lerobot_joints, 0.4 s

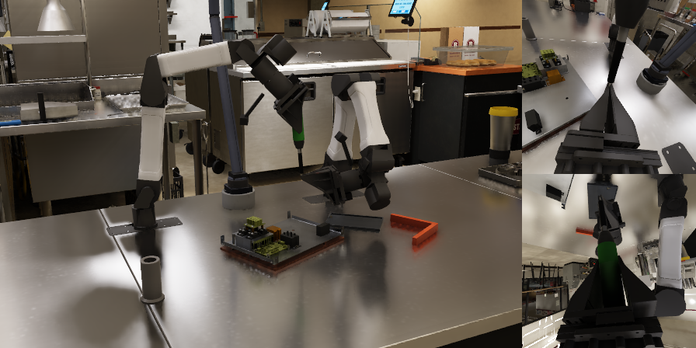R joints 69 7 73 56 91 0, 213 91 1023, 27 64 -72, -93 38 -1, 30. L joints 6 15 134 72 17 46, 222 110 889, -29 -93 -22, -95 30 -3, 1. Camera 1538 -589 1307, -89 38 -26, 40 92 -2
{"right_j1.pos": 69.0, "right_j2.pos": 6.7, "right_j3.pos": 73.3, "right_j4.pos": 56.1, "right_j5.pos": 91.1, "right_j6.pos": 0.4, "right_grip.pos": 40, "left_j1.pos": 6.0, "left_j2.pos": 15.4, "left_j3.pos": 134.3, "left_j4.pos": 72.0, "left_j5.pos": 16.8, "left_j6.pos": 45.5, "left_grip.pos": 2}

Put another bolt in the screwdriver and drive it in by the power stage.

{"right_j1.pos": 69.0, "right_j2.pos": 7.1, "right_j3.pos": 73.2, "right_j4.pos": 56.0, "right_j5.pos": 91.1, "right_j6.pos": 0.4, "right_grip.pos": 27, "left_j1.pos": 6.0, "left_j2.pos": 14.9, "left_j3.pos": 134.3, "left_j4.pos": 71.7, "left_j5.pos": 17.2, "left_j6.pos": 46.4, "left_grip.pos": 0}
